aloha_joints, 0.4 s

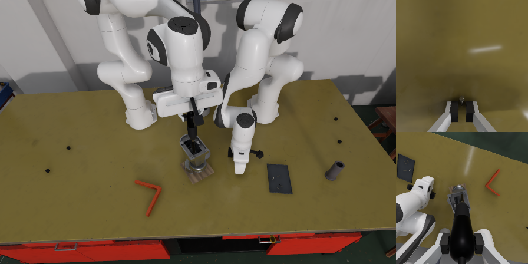R joints 2 -8 35 114 5 72 20, 473 -37 414, 1 0 -100, 26 -97 1, 33. L joints 42 21 -4 155 30 4 -90, 383 165 13, 0 -1 -100, 99 -15 0, 10. Camera 969 -6 884, -67 -2 -74, 2 100 -4
[0.736, 0.375, -0.075, 2.708, 0.522, 0.065, -1.574, 0.13, 0.026, -0.147, 0.604, 1.996, 0.082, 1.264, 0.343, 0.41]

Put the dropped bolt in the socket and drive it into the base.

[0.741, 0.376, -0.079, 2.708, 0.520, 0.065, -1.571, 0.00, 0.027, -0.147, 0.604, 1.992, 0.082, 1.267, 0.344, 0.28]
